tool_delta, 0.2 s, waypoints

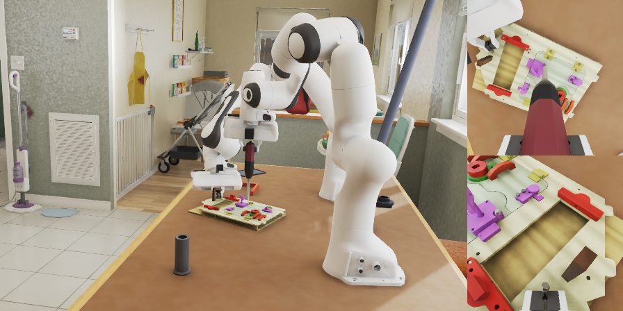R -37 552 1760, 15 61 -77, -98 0 -19, 2. L 76 341 1684, 0 100 1, 99 0 -16, 34. Camera 590, 1 22 98, 100 -4 0

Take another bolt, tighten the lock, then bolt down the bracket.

R496500503500500500498 L497491480500500500466
